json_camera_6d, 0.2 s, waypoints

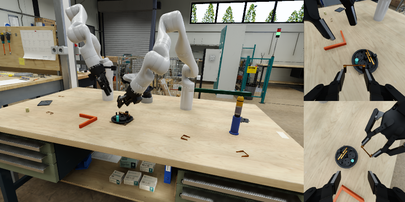R -237 -56 895, 37 87 31, 13 29 -95, 62. L -144 14 865, -53 54 66, 68 -19 70, 45. Camera 410, 3 -96 -29
{"right": {"position": [-0.237, -0.056, 0.895], "rotation": [0.920, -0.392, 0.003, 0.126, 0.287, -0.950], "gripper": 0.062}, "left": {"position": [-0.144, 0.014, 0.865], "rotation": [-0.506, -0.820, 0.268, 0.683, -0.192, 0.704], "gripper": 0.045}}

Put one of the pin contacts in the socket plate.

{"right": {"position": [-0.247, -0.063, 0.879], "rotation": [0.898, -0.416, -0.146, -0.024, 0.285, -0.958], "gripper": 0.062}, "left": {"position": [-0.156, 0.011, 0.862], "rotation": [-0.554, -0.817, 0.156, 0.556, -0.224, 0.800], "gripper": 0.036}}
